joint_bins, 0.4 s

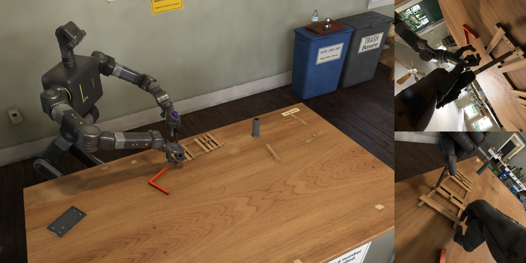R joints 84 33 -103 73 96 -34 -13, 593 -127 801, 0 0 -100, 66 75 0, 3, tips 18 34 106, 18 61 108, 6 43 74, -10 41 66, -21 39 59. L joints 51 28 -58 96 -139 26 110, 608 0 932, 95 -16 -27, 18 98 6, 0, tips 64 -96 79, 21 -31 76, 5 -27 65, -11 -26 61, -29 -45 74. Torso joints 273. Base. Camera 1118 -1407 2001, -24 77 -59, 96 27 -5

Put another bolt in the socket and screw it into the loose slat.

128 128 128 128 128 128 128 10 128 128 128 128 128 128 128 128 128 128 128 128 128 128 128 127 127 128 127 127 127 127 0 128 128 128 128 128 128 128 128 128 128 128 128 128 128 128 128 128 128 128
